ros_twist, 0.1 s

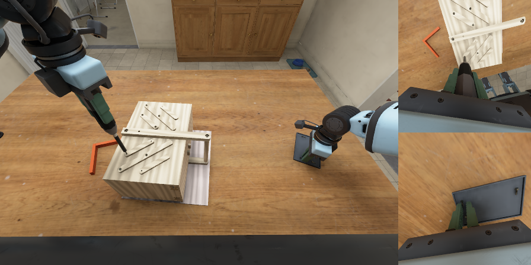R 497 -414 18, -1 0 -100, 90 -43 0, 10. L 425 206 330, -2 0 -100, -53 -85 1, 29. Base. Camera 174 0 579, 62 0 -78, -1 -100 0

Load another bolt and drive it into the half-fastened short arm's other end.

right_twist: {linear: {x: 0.000, y: -0.001, z: -0.020}, angular: {x: 0.00, y: 0.00, z: 0.00}}
right_gripper: {position: 0.010}
left_twist: {linear: {x: 0.000, y: 0.000, z: 0.000}, angular: {x: 0.00, y: 0.00, z: 0.00}}
left_gripper: {position: 0.000}
cmd_vel: {linear: {x: 0.000, y: 0.000}, angular: {z: 0.00}}
